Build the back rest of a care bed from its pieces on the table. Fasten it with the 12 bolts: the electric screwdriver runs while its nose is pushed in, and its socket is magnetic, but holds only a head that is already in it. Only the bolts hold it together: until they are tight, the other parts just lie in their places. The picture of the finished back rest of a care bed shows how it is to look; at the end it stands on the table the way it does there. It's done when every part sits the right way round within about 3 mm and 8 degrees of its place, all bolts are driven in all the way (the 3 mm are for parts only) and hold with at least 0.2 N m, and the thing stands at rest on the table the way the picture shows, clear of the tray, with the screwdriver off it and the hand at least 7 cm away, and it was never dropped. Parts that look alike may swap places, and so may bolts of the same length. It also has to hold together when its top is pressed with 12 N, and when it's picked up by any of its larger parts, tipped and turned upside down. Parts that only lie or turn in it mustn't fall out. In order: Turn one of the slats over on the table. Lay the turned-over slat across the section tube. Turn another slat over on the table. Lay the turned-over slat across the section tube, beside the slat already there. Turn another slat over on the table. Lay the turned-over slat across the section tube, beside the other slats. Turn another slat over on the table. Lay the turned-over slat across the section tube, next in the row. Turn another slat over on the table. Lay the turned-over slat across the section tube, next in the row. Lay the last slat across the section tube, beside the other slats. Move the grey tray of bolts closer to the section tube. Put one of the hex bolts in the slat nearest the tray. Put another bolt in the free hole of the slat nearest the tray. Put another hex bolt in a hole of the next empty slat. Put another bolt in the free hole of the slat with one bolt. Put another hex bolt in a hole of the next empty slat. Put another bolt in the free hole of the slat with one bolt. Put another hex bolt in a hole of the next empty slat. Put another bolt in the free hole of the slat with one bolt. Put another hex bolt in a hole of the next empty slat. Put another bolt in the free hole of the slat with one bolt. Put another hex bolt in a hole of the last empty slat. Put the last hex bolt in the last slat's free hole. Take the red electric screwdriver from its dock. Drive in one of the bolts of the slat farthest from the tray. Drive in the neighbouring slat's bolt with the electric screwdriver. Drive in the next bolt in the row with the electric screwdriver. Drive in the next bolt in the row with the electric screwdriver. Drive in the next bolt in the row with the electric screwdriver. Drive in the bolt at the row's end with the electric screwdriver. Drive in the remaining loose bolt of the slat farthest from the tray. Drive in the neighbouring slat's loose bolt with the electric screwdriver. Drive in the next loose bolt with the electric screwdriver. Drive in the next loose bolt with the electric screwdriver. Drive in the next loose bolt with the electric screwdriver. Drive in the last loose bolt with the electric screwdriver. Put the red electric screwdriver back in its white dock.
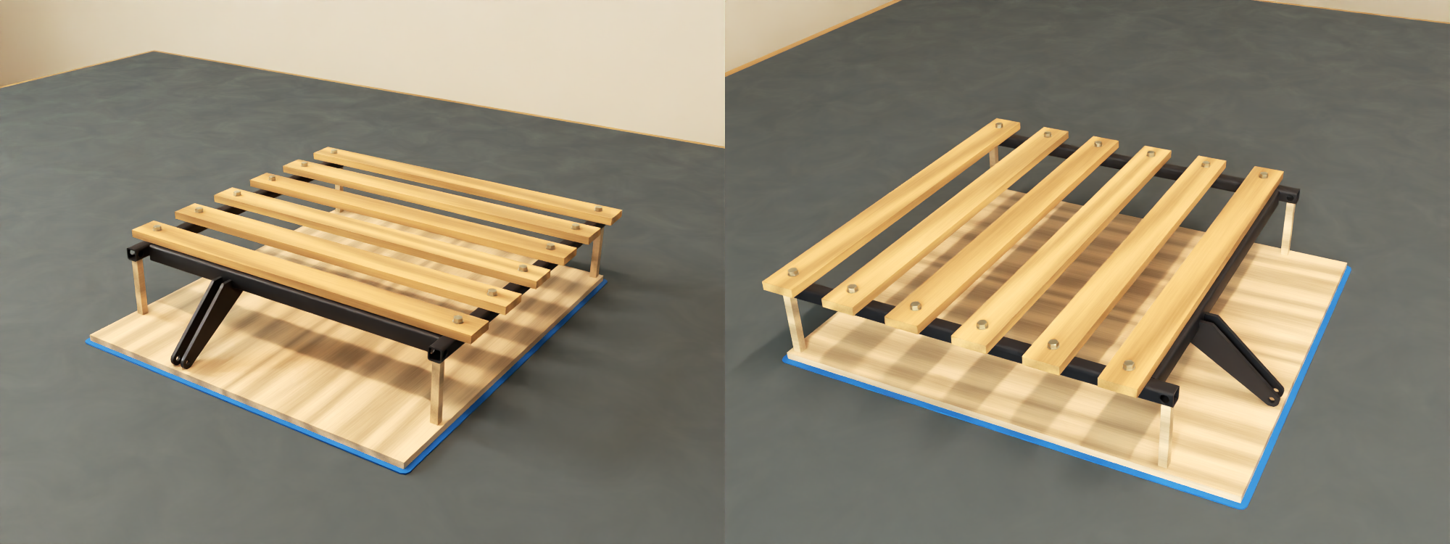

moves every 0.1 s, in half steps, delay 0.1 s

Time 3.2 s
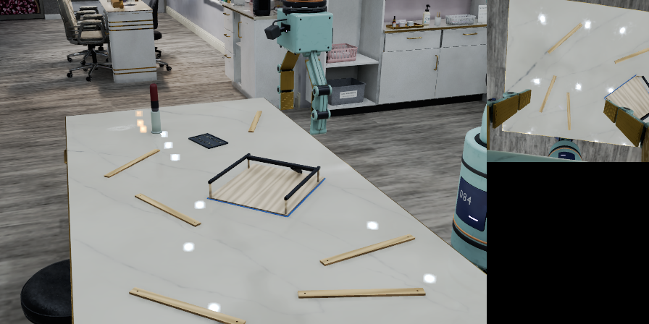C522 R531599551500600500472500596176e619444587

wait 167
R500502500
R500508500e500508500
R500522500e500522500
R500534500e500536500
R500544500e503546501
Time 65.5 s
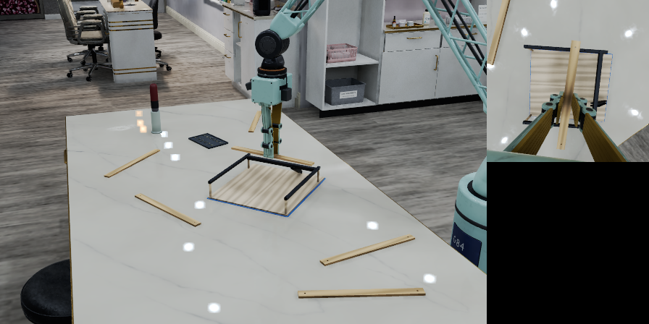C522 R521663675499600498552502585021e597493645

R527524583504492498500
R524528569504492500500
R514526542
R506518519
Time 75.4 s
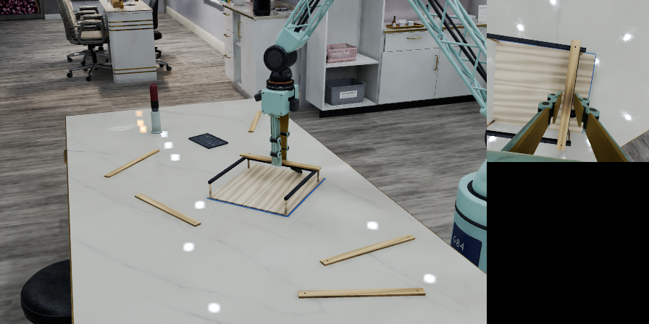C522 R528677694500600500547500588033e593500659

R502462499500514500500
R506452499500522500500
R509446500500530500515
R515448503499536498500
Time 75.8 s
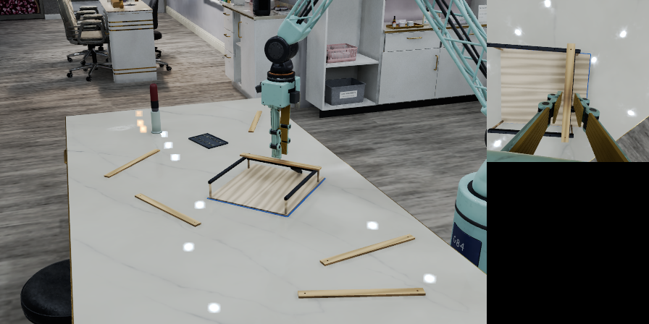C522 R528669694500600500555500583033e598496657

R522452506499536498500
R532464508499536498500
R540482506499536498500
R543506504499536498500
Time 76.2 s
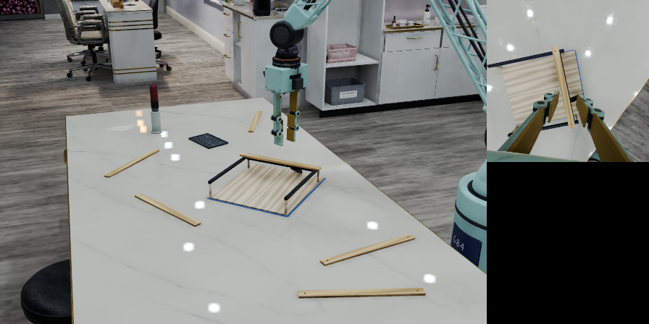C522 R533658695500600500576500565048e607490654

R546524505500536500500
R541536505500534500500
R536540503499532498500
R526536502501526497500
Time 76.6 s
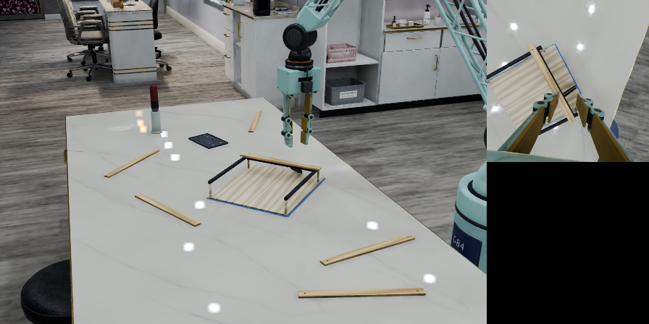C522 R543662696499600500591501541048e610489656

R517522502502518499500
R510512501500510500500
hold
hold
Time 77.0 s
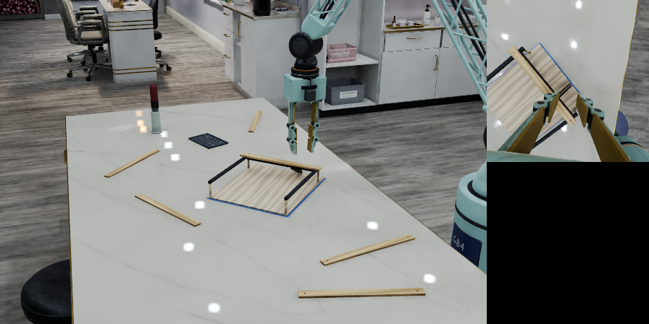C522 R547668696499600500596501527048e609490658

hold
hold
hold
hold
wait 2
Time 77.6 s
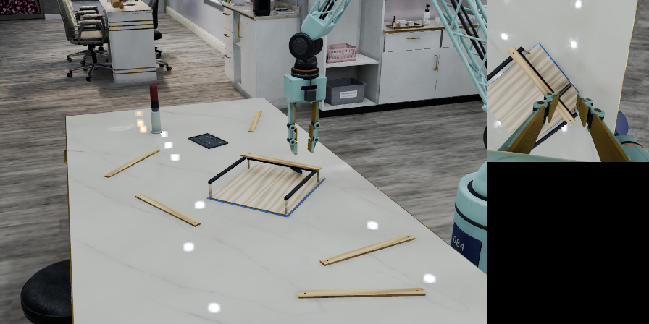C522 R547668696499600500596501527048e609490658

B500496500
B500490500
B500484500
B500478500
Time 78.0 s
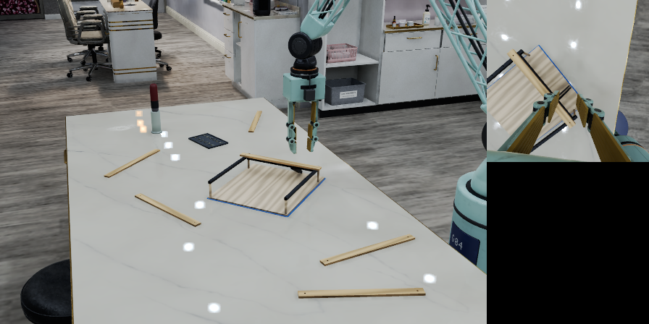C522 R546668699499600500596501527048e608490660

B500472500
B501465500
R500500500499500498500 B501460500
B500456500
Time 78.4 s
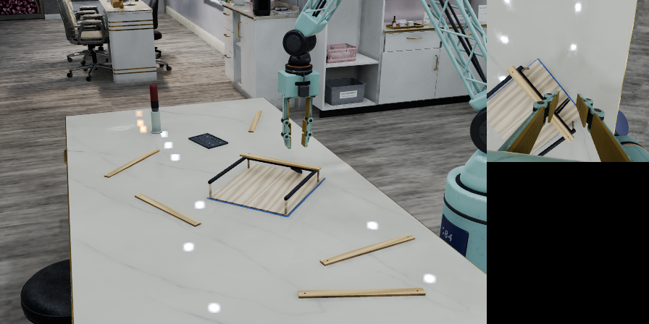C522 R542668712499600500596501527048e605490671

B500451500
B501446500
B501443500
B500440500
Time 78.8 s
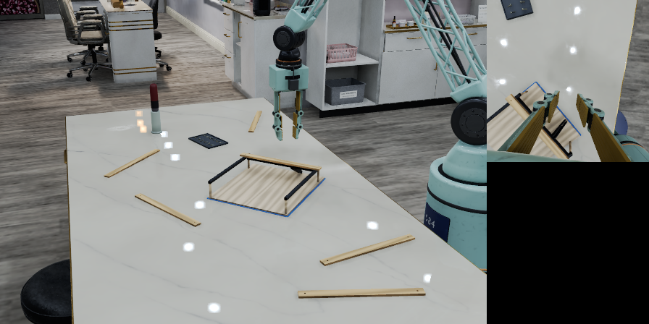C522 R536668733500600500596500527048e598490692

B500438500
B501435500
B501434500
B500432500
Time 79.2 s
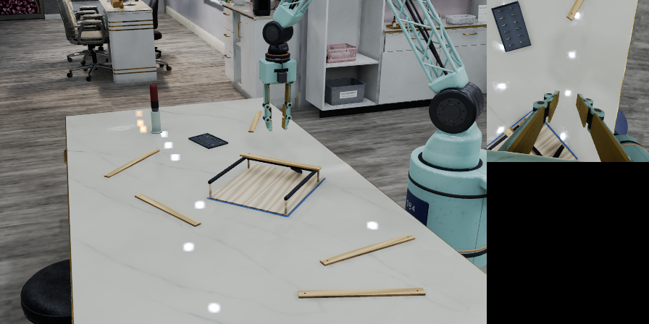C522 R528668760500600500596500527048e590490718

B501432500
B501433500
B500434500
B501435500
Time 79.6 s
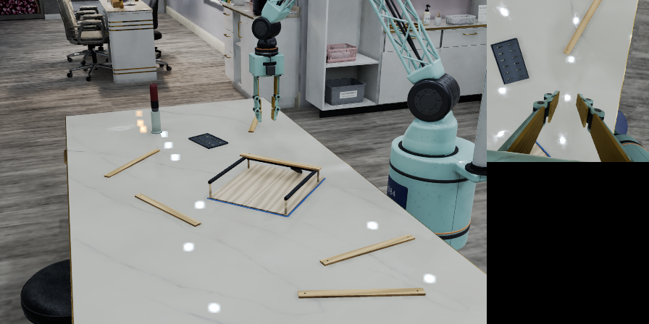C522 R519668789500600499596500527048e581490747

B501437500
B500440500
B500443500
B501446500
